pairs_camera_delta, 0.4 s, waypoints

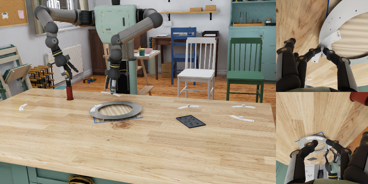R -417 -87 1868, 39 89 24, 12 -31 94, 21, tips 0 -20 145, 23 103 129, 0 18 146, -23 100 131. L -162 -7 1908, -13 94 31, 22 33 -92, 3, tips 0 11 144, 23 -78 145, 0 -9 147, -23 -78 145. Base. Camera 622, -4 -96 -28

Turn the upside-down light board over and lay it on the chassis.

R: position x=-86 y=+27 z=-34 rotation rx=+13.2 ry=+36.8 rz=+23.0 thumb thumb_x=+0 thumb_y=+0 thumb_z=+0 index index_x=+0 index_y=+0 index_z=+0 middle middle_x=+0 middle_y=-1 middle_z=+0 ring ring_x=+0 ring_y=+3 ring_z=-3 | L: position x=+0 y=+28 z=-1 rotation rx=+0.3 ry=-23.0 rz=-16.8 grip=-3 thumb thumb_x=+0 thumb_y=-7 thumb_z=-3 index index_x=+0 index_y=+0 index_z=+0 middle middle_x=+0 middle_y=+14 middle_z=-6 ring ring_x=+0 ring_y=-1 ring_z=+0 | base forward=+0 left=+0 turn_left=+0.0
